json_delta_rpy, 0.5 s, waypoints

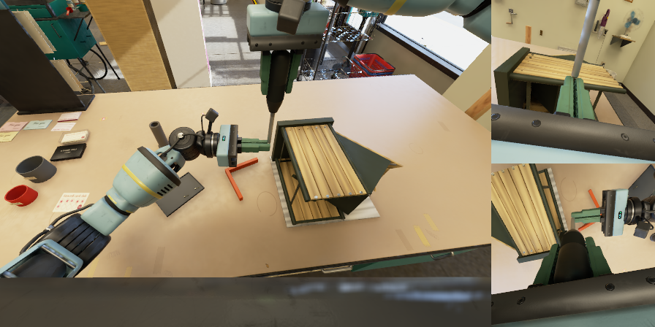R 519 -60 379, 1 0 -100, -11 99 0, 36. L 518 -52 213, -1 -100 -1, -100 1 0, 3. Base. Head 0 52. Camera 175 0 575, 62 0 -79, 0 -100 0

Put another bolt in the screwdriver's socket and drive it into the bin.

{"right": {"position": {"x": -0.3, "y": 0.0, "z": -1.1}, "rotation": {"roll": 0.0, "pitch": 0.1, "yaw": 0.0}, "grip": 0.24}, "left": {"position": {"x": 0.1, "y": 0.1, "z": 4.4}, "rotation": {"roll": -0.4, "pitch": -0.1, "yaw": 0.0}, "grip": 0.04}, "base": {"forward": 0.0, "left": 0.1, "turn_left": 0.0}}
